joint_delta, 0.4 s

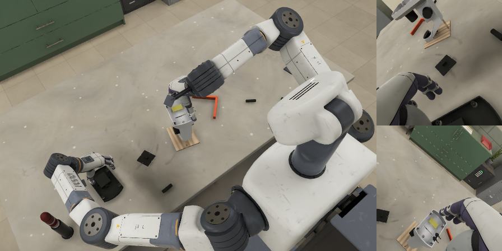R joints 113 9 -81 106 -102 100 -84, 445 75 436, 0 0 -100, 100 0 0, 96, tips 15 -12 123, 21 106 124, 4 106 125, -13 107 122, -28 104 102. L joints 62 47 -65 46 112 -79 -92, 605 389 98, 0 -1 -100, -16 99 -1, 80, tips 15 1 125, 24 -94 125, 6 -94 125, -10 -40 66, -21 -39 60. Torso joints 722. Base. Camera -69 379 1165, 49 -31 -81, -59 -80 -6

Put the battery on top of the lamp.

R499501500500500499500500 L510433497378485468407500t500500500i500500500m500500500r500500500l500500500 B500500500
